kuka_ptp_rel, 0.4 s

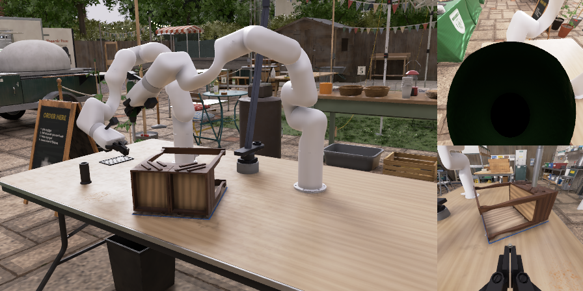R joints -40 15 9 129 51 88 -148, 429 -327 151, -1 93 -37, 100 0 -2, 2. L joints 29 17 15 95 51 47 98, 481 -186 336, -7 -77 -63, -100 9 0, 29. Camera 1466 958 544, -77 -59 -23, -60 80 -3

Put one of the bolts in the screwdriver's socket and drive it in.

R: PTP_REL {A1 2.83, A2 6.52, A3 6.29, A4 -3.06, A5 10.92, A6 1.48, A7 -0.17}
R: GRIP(0.0)
L: GRIP(0.0)
